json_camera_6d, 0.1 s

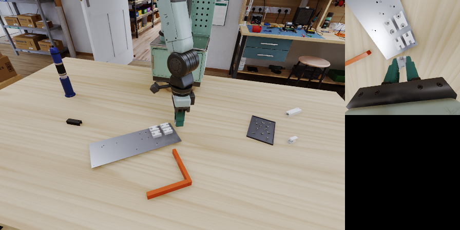R 24 21 671, -3 79 62, -12 -62 78, 22. Camera 1247, 3 -79 -61
{"arm": {"position": [0.024, 0.021, 0.671], "rotation": [-0.992, 0.048, -0.116, -0.120, -0.616, 0.779], "gripper": 0.022}}

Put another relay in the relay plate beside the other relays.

{"arm": {"position": [-0.028, 0.023, 0.664], "rotation": [-0.974, 0.111, -0.197, -0.224, -0.607, 0.763], "gripper": 0.010}}
